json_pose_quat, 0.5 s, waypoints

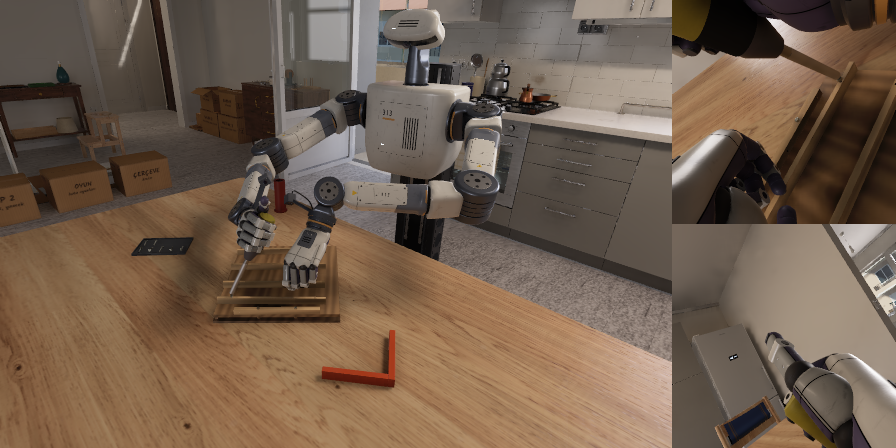R 722 50 205, 0 99 -11, 87 5 49, 0, tips 68 94 79, 22 52 90, 5 45 85, -11 42 81, -29 47 76. L 665 42 48, 0 0 -100, -100 -9 0, 3, tips 18 -34 107, 18 -60 108, 6 -44 74, -10 -40 66, -21 -39 59. Base. Camera 1230 537 564, -74 -52 -43, -58 81 1
{"right": {"position": [0.722, 0.050, 0.205], "rotation": [0.335, -0.378, -0.643, -0.576], "gripper": 0.000, "thumb": [0.068, 0.094, 0.079], "index": [0.022, 0.052, 0.090], "middle": [0.005, 0.045, 0.085], "ring": [-0.011, 0.042, 0.081], "little": [-0.029, 0.047, 0.076]}, "left": {"position": [0.665, 0.042, 0.048], "rotation": [0.001, 0.737, -0.676, 0.000], "gripper": 0.003, "thumb": [0.018, -0.034, 0.107], "index": [0.018, -0.060, 0.108], "middle": [0.006, -0.044, 0.074], "ring": [-0.010, -0.040, 0.066], "little": [-0.021, -0.039, 0.059]}, "base": [0.000, 0.000, 0.000]}

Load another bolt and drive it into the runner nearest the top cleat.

{"right": {"position": [0.733, 0.046, 0.197], "rotation": [0.173, -0.367, -0.749, -0.524], "thumb": [0.065, 0.095, 0.081], "index": [0.022, 0.050, 0.086], "middle": [0.005, 0.045, 0.079], "ring": [-0.011, 0.041, 0.075], "little": [-0.029, 0.047, 0.075]}, "left": {"position": [0.712, 0.093, 0.067], "rotation": [0.000, 0.691, -0.723, -0.001], "index": [0.019, -0.060, 0.108], "middle": [0.006, -0.043, 0.074], "little": [-0.021, -0.039, 0.060]}}
